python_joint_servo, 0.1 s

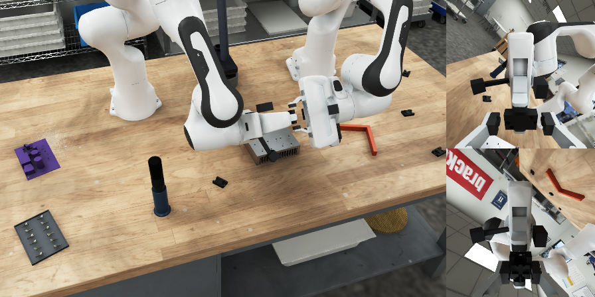R joints 13 23 9 129 108 77 -195, 516 14 212, 0 100 -1, -76 0 -65, 24. L joints -23 27 41 132 96 68 73, 517 33 214, 0 -100 0, -65 0 76, 52. Camera 1307 -427 917, -70 22 -68, 30 95 0
right.servo_j([0.234, 0.399, 0.155, 2.259, 1.884, 1.340, -3.406])
right.gripper.move(0.024)
left.servo_j([-0.407, 0.474, 0.714, 2.305, 1.673, 1.192, 1.279])
left.gripper.move(0.052)

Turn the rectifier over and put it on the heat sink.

right.servo_j([0.231, 0.398, 0.152, 2.261, 1.881, 1.343, -3.406])
right.gripper.move(0.000)
left.servo_j([-0.412, 0.471, 0.711, 2.308, 1.668, 1.197, 1.280])
